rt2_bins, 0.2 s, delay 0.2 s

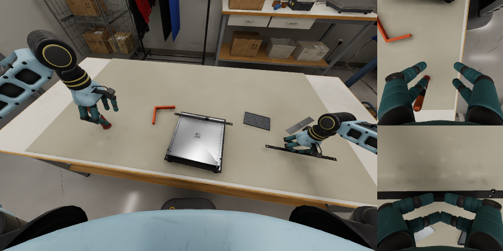R 382 -509 36, 0 0 -100, 22 97 0, 12, tips 19 -15 108, 19 13 108, -19 5 107, -19 -5 107. L 422 302 251, 0 1 -100, -98 18 0, 50, tips 19 33 131, 19 -33 131, -19 -33 131, -19 33 131. Base. Head 0 55. Camera 125 -1 607, 57 0 -82, 0 -100 0

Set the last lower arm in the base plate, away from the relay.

0 128 128 128 128 128 128 255 128 128 128 128 128 128 128 128 128 128 128 128 128 128 128 128 128 128 140 128 128 128 128 128 128 128 128 128 128 128 128 128 128 128 128 128
